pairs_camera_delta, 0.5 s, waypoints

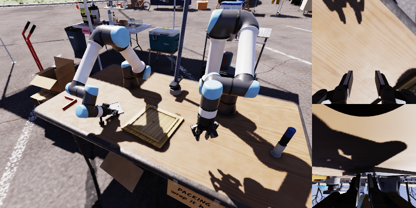R -300 53 1185, 45 3 89, -85 -30 44, 13. L 231 160 813, 3 80 60, -98 14 -14, 40. Camera 773, -3 -80 -60

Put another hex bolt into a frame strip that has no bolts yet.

R: position x=+0 y=+2 z=+1 grip=-3 | L: position x=+0 y=+0 z=+0
